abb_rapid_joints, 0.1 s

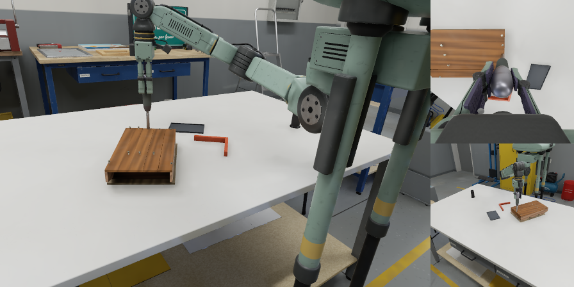R joints 11 94 -65 71 86 -115 -2, 781 222 219, 0 0 -100, 87 -49 0, 33. Torso joints 614. Base. Camera -174 598 460, 75 -53 -40, -56 -83 5
MoveAbsJ [11.5,94.3,-64.8,70.5,85.7,-115.2,-1.9], vmax, fine, tool0;
g_MoveTo 33.2;
Set_torso [613.6];
Set_base [0.0,0.0,0.0];

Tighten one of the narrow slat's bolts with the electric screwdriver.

MoveAbsJ [12.5,94.8,-67.0,76.0,85.1,-113.8,1.7], vmax, fine, tool0;
g_MoveTo 14.9;
Set_torso [618.1];
Set_base [0.0,0.2,0.0];
